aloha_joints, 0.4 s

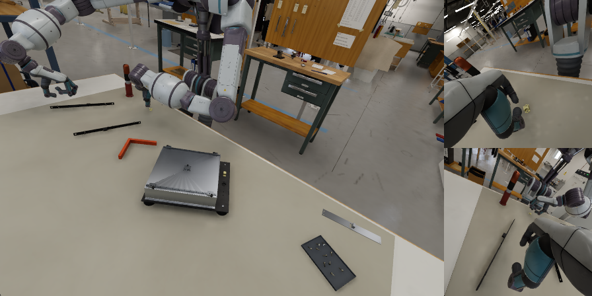R joints 75 48 -94 71 112 -92 -133, 587 -366 85, -3 2 -100, -88 46 3, 29, tips 24 24 133, 24 92 135, 8 54 93. L joints 32 23 -71 115 62 -75 -52, 245 -140 39, -2 -2 -100, 59 81 -3, 3, tips 24 -41 133, 26 -75 135, 9 -55 93. Torso joints 566. Base. Camera 926 838 652, -68 -42 -60, -61 78 15
[0.557, 0.400, -1.233, 2.003, 1.077, -1.315, -0.914, 0.03, 0.024, -0.041, 0.133, 0.026, -0.075, 0.135, 0.009, -0.055, 0.093, 1.312, 0.836, -1.637, 1.238, 1.955, -1.606, -2.322, 0.25, 0.024, 0.024, 0.133, 0.024, 0.092, 0.135, 0.008, 0.054, 0.093, 0.566, 0.000, 0.000, 0.000]

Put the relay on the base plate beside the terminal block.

[0.536, 0.400, -1.263, 1.958, 1.064, -1.283, -0.976, 0.03, 0.024, -0.041, 0.133, 0.027, -0.074, 0.135, 0.009, -0.055, 0.093, 1.313, 0.837, -1.637, 1.239, 1.955, -1.606, -2.322, 0.25, 0.025, 0.024, 0.133, 0.024, 0.092, 0.135, 0.008, 0.054, 0.093, 0.566, 0.000, 0.000, 0.000]
